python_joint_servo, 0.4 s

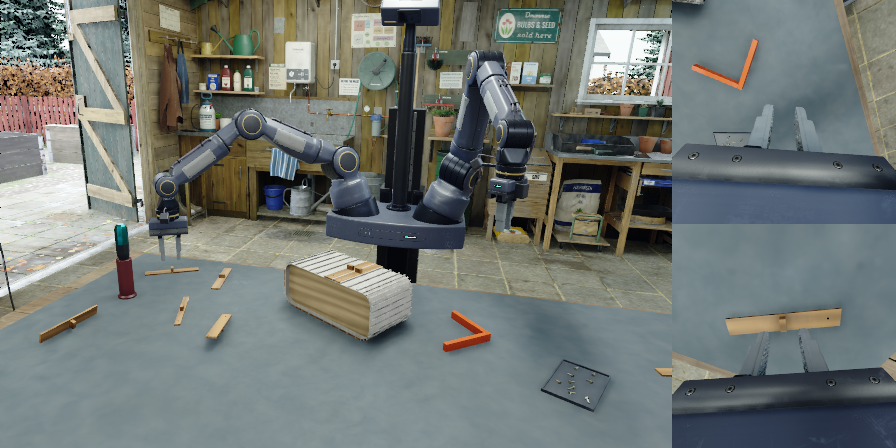R joints 49 52 -7 57 -7 56 -81, 405 -658 52, 0 0 -100, 52 -85 0, 34. L joints -31 26 -49 97 0 60 44, 452 298 254, 0 0 -100, -85 53 0, 24. Torso joints 532. Base. Camera 1640 136 567, -94 -21 -28, -22 97 3
right.servo_j([0.855, 0.901, -0.127, 0.989, -0.128, 0.979, -1.411])
right.gripper.move(0.034)
left.servo_j([-0.537, 0.458, -0.857, 1.692, 0.005, 1.044, 0.768])
left.gripper.move(0.024)
torso.move(0.532)
base.move(0.000, 0.000, 0.000)

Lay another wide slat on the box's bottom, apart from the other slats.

right.servo_j([0.854, 0.908, -0.127, 0.987, -0.128, 0.974, -1.409])
left.servo_j([-0.540, 0.458, -0.858, 1.692, 0.004, 1.043, 0.772])
